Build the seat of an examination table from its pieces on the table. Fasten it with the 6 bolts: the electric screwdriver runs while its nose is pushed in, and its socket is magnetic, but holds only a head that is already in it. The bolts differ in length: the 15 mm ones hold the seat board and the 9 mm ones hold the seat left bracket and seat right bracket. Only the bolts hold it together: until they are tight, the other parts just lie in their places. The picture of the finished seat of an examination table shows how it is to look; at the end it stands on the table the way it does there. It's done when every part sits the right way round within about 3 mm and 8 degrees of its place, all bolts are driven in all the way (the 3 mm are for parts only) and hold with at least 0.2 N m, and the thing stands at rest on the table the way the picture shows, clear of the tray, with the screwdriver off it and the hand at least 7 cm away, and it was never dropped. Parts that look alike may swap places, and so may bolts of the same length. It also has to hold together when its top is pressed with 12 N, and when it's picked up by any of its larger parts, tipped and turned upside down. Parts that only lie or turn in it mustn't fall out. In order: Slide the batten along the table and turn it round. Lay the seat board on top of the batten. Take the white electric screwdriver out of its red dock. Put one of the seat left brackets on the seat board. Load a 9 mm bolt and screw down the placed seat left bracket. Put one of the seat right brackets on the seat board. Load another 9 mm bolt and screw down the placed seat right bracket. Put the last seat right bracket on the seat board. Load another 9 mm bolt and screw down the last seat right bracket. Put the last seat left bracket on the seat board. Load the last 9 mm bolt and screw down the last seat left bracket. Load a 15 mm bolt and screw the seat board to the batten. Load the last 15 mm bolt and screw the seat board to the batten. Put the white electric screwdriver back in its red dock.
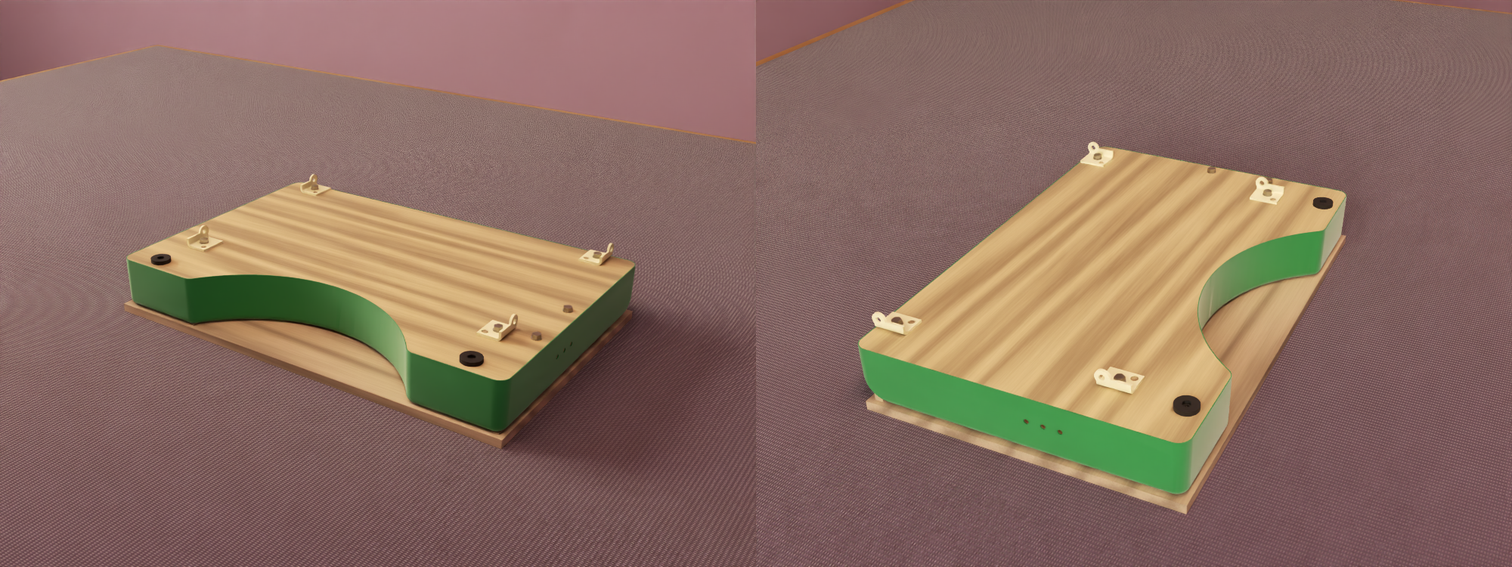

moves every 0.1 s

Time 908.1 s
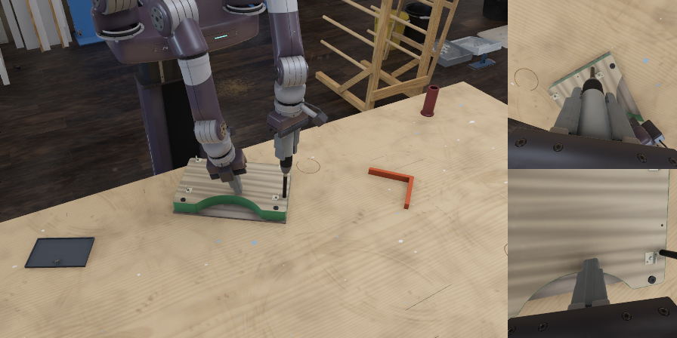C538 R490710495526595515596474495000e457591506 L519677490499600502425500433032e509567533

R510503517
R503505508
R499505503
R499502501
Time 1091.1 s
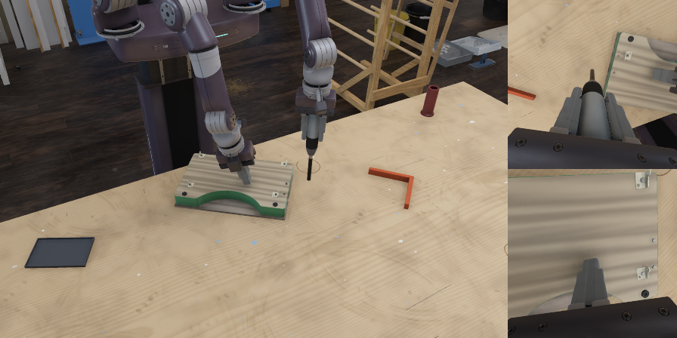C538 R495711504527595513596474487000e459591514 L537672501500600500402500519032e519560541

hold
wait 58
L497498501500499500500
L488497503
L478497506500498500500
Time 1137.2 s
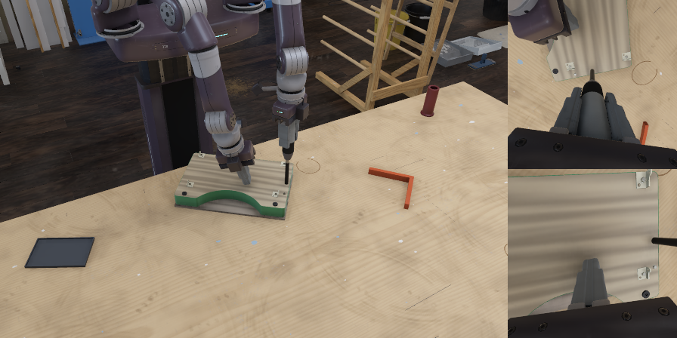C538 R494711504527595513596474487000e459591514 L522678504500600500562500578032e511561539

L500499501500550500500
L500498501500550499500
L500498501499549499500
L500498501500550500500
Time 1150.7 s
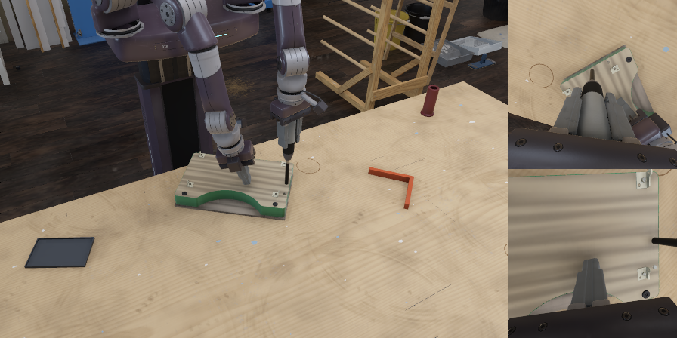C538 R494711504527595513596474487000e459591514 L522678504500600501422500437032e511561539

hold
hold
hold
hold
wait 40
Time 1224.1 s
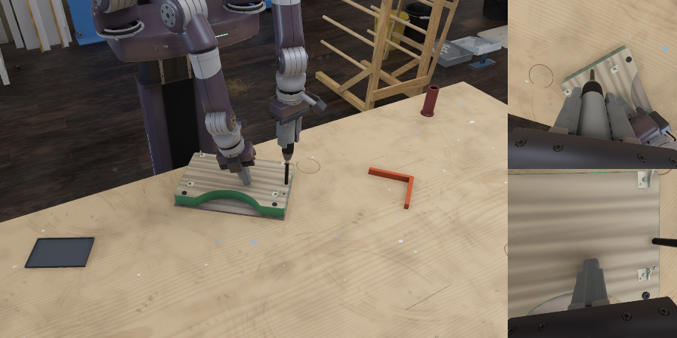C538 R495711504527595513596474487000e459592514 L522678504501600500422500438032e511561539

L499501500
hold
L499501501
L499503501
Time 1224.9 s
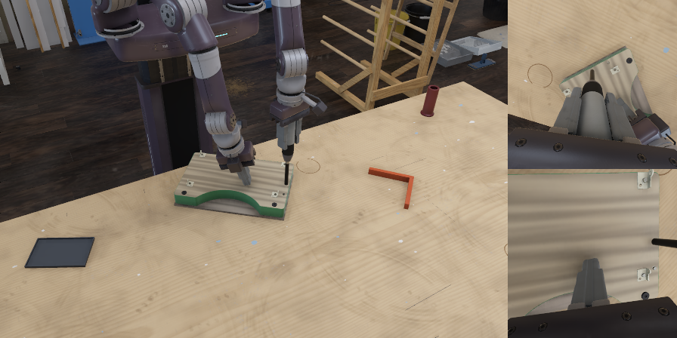C538 R495711504527595513596474487000e459592514 L522679504500600500423500436033e511562538

L499496501
L499497501
hold
hold
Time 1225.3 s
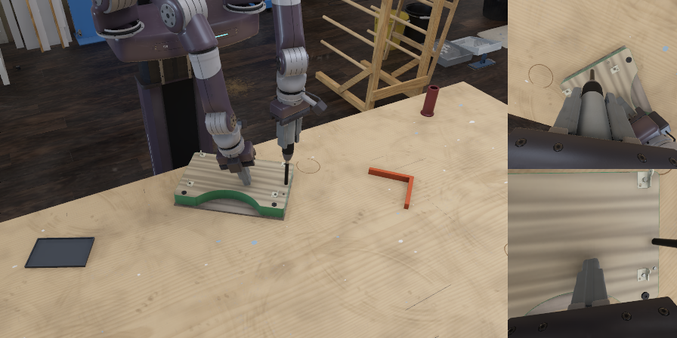C538 R495711504527595514596474487000e459592514 L522678504500600500422500438033e511561539

hold
hold
hold
hold
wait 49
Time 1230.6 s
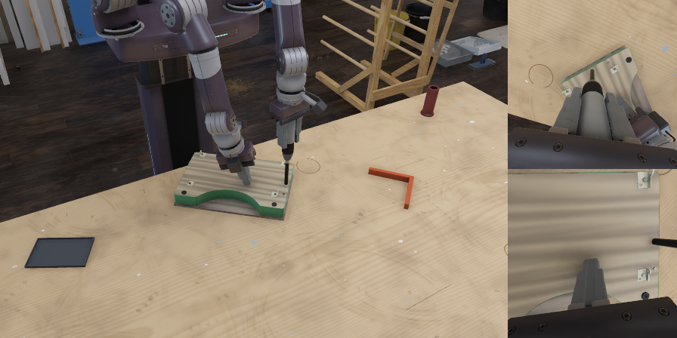C538 R495711504527595513596474487000e459592514 L522678504500600500422500438033e511561539

R499502501
R500504501
hold
R499500501
hold
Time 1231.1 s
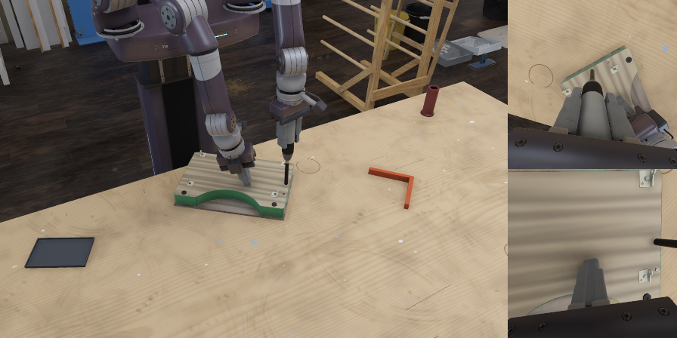C538 R495712504527595513596474487000e459593514 L522678504500600500422500438033e511561539

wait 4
L499498501
hold
L499496502
L499495502
L499494502
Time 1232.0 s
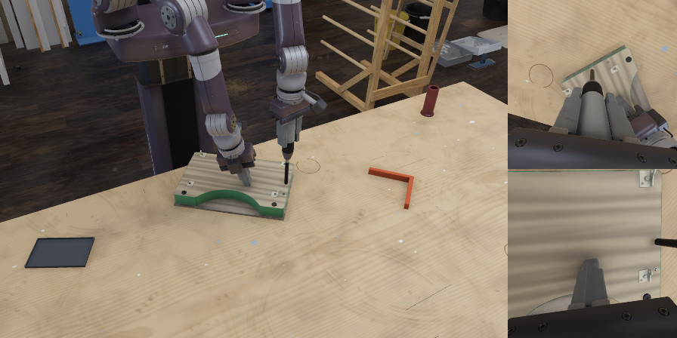C538 R495712504527595513596474487000e459593514 L522677504500600500422500437033e511560539

L499494501
L500494500
L500494500
L499493500
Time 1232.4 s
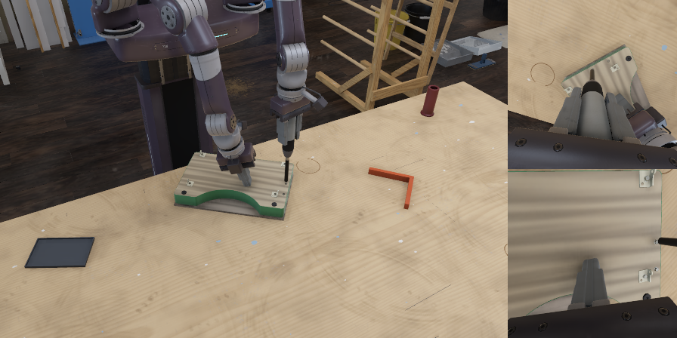C538 R495712504527595513596474487000e459593514 L522675504500600501422500437033e511559540

L499491500
L499491500
L499491501
L499491501
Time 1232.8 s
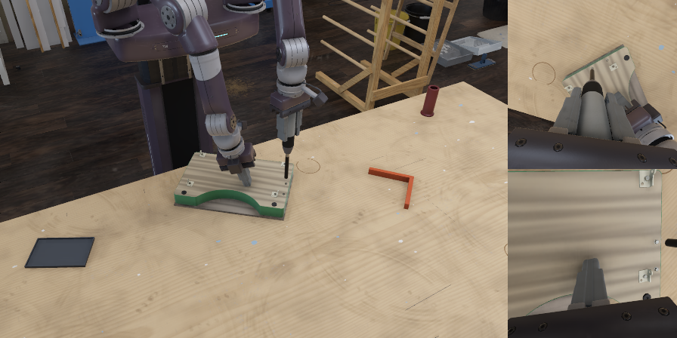C538 R495712504527595513596474487000e459593514 L522672504500600500422500438033e510557541

L500492500
L500495500
L499497500
hold
hold
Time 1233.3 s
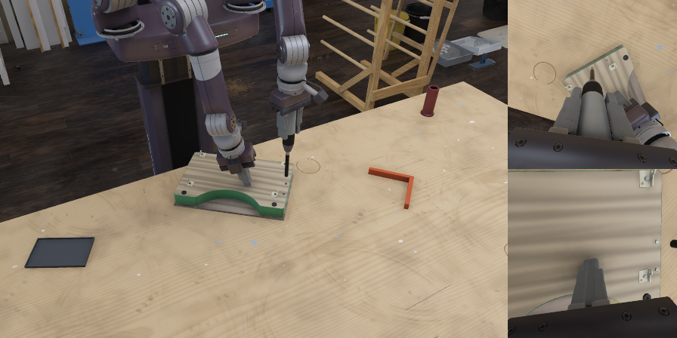C538 R495712504527595513596474487000e459593514 L522671503500600500422500438033e510556541

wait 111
L499500501
L499507501
L499512501
L499511501
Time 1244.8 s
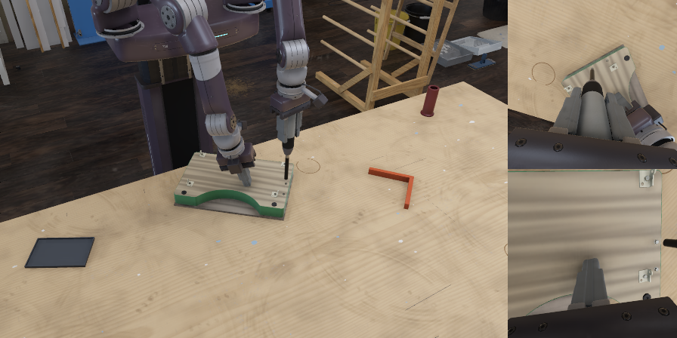C538 R495712504527595513596474487000e459593514 L522674504500600501422500438033e511558540

L499508501
R499498501 L499504500
R499497500 L499501501
R499496500 L499500501
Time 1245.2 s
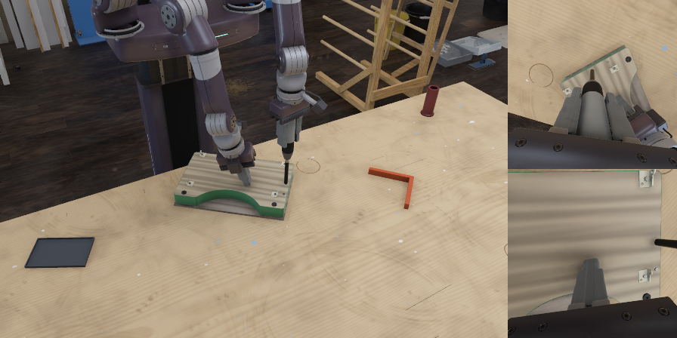C538 R495712504527595513596474487000e459592514 L522677503500600500422500438033e511560539

R499496501 L499500501
hold
hold
hold
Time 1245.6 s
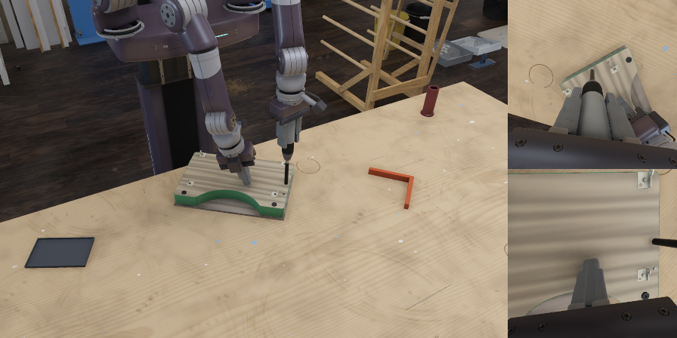C538 R495711504527595513596474487000e459592514 L522678503500600500422500438033e511561539

hold
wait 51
L498499501
L498501501
hold
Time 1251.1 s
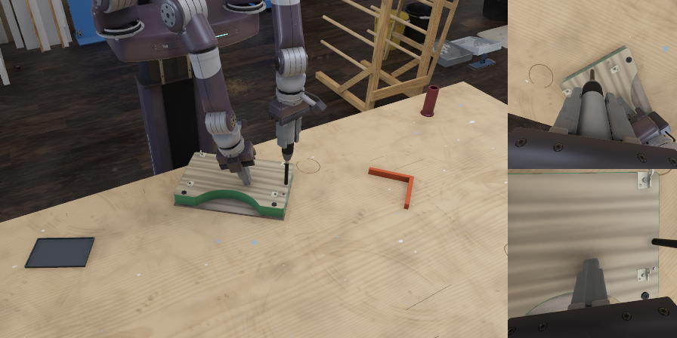C538 R495711504527595513596474487000e459592514 L522678503501600500422501438033e511561539

L499502501
L499503501
L499504502
L499505502
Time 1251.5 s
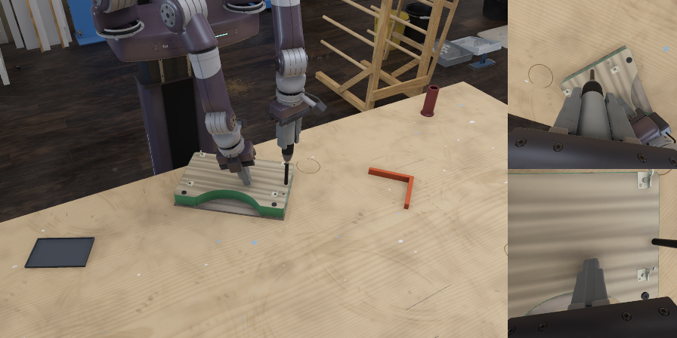C538 R495711504527595513596474487000e459592514 L522678503500600500422501437033e511562538

hold
hold
hold
L499500502
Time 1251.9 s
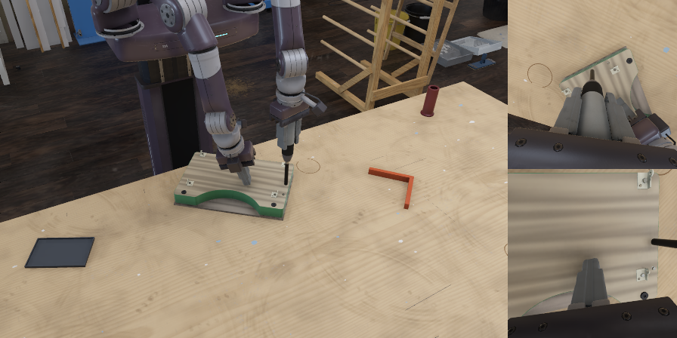C538 R494711504527595513596474487000e459592514 L522679503500600500423500436032e511562538

L500497502
L500496502
hold
hold
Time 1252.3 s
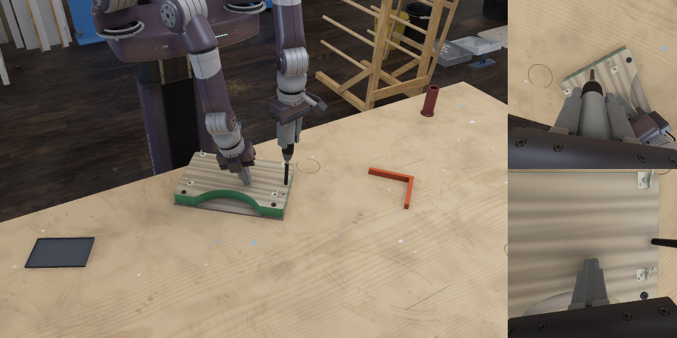C538 R495711504527595514596474487000e459592514 L522678504500600500422500437032e511561539

hold
hold
hold
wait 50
R500500501
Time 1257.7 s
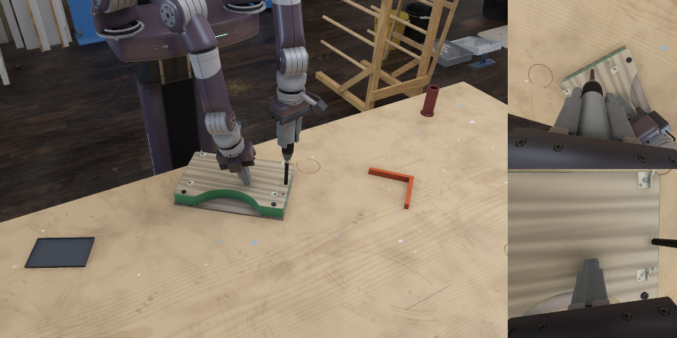C538 R495711504527595513596474487000e459592514 L522678504500600500422500438032e511561539

R500502501
R499503501
hold
hold
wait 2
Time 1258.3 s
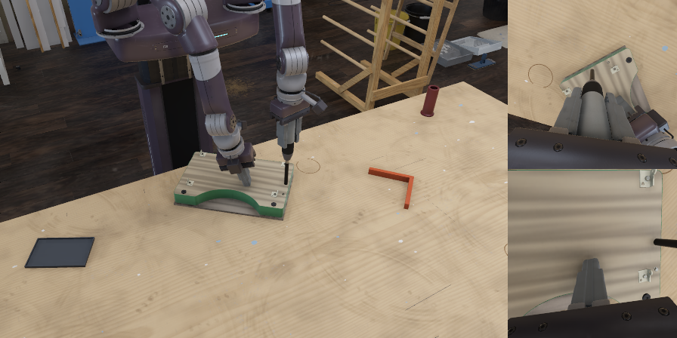C538 R495712504527595513596474487000e459593514 L522678504500600500422500438032e511561539

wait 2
L499498501
L499497501
L500496501
L500495501
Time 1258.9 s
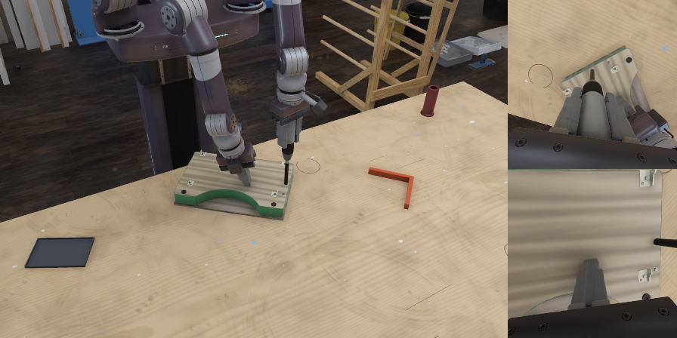C538 R495712504527595514596474487000e459593514 L522678504499600500422500438032e511561539

L500494501
R499499502 L499493501
L499494501
L500494501
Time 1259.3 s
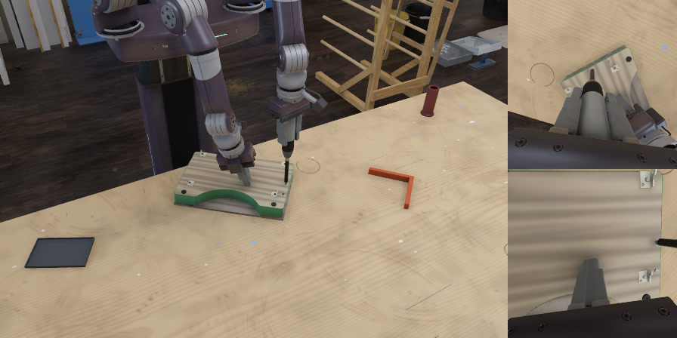C538 R495712504527595513596474487000e459593514 L522676504500600500422500438032e511560539

L500493500
L499491500
L498489501
L499489501
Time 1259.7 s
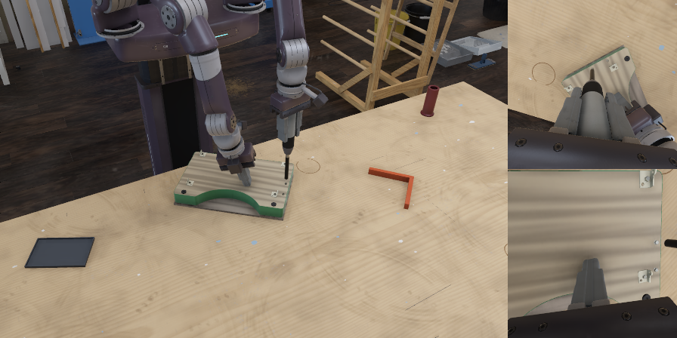C538 R495712504527595514596474487000e459593514 L522672504500600500422500438032e511557541

L499489501
L500489501
L500492501
hold
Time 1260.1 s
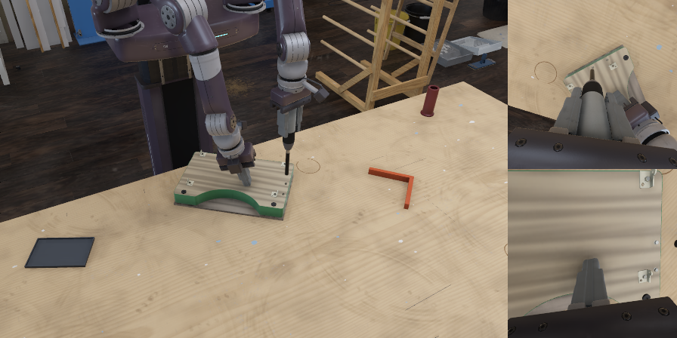C538 R495712504527595514596474487000e459593514 L522669504500600500422500438032e510555542

L499497500
hold
L499498501
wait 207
R499498501 L500496501
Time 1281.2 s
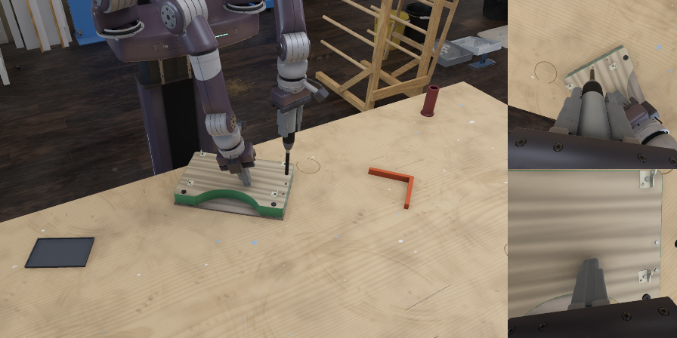C538 R495712504527595513596474487000e459593514 L522669504500600500422500438032e510554542

R499493500 L502488503500497500500
R499487501 L506481508500493500500
R499482505500500502500 L516483520500481500500
R498481511500501505500 L527490532500469500500
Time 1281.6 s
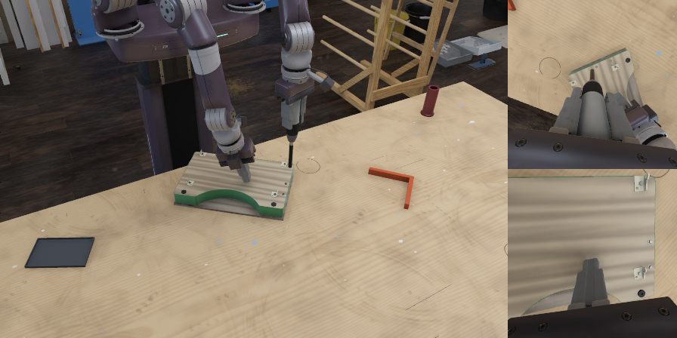C538 R494708505526596513596475487000e460588514 L526664507500600500432500427032e512550546

R498487521500501509500 L533494538500464500500
R499495530499501513500 L535495538500463500500
R498500534498501514500 L535496538501462500500
R496500534497502512500 L535495538501462499500
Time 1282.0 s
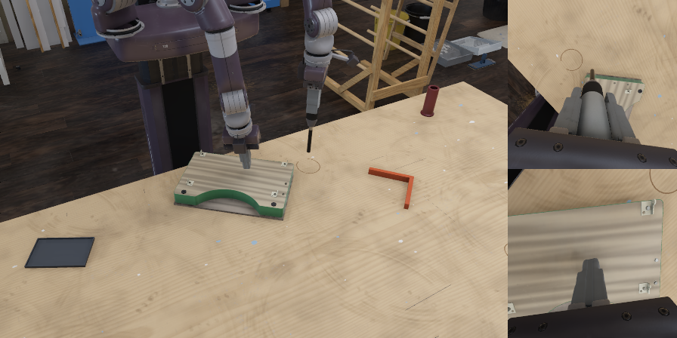C538 R494705516510599512599491486000e470581520 L541662523499600499480499402032e522545555

R496500532497502511500 L534495538501462499500
R498500532497502512500 L534495537501463499500
R498500532497502512500 L535495538501462499500
R499499531496502510500 L536495538501462499500
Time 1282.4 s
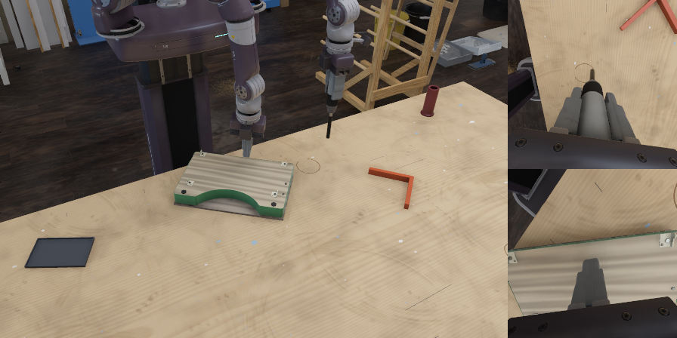C538 R494705530493600507598508483000e481580532 L556661539500600500535500407032e531543565

R499498530496502509500 L535495540501462500500
R499498528496502508500 L534496542500462500500
R498501522497501507500 L534495542500462499500
R498505514498501505500 L534494540501462499500
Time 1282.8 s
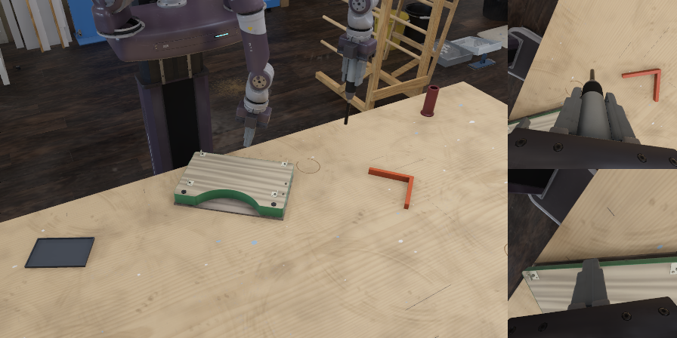C538 R494705541481598501596519480000e485582545 L572659556499600499580500440032e539543576

R499509507 L534493538501462499500
R498512503 L534493537501462499500
R498512500 L533494537501462500500
R498512499 L533496536501463500500
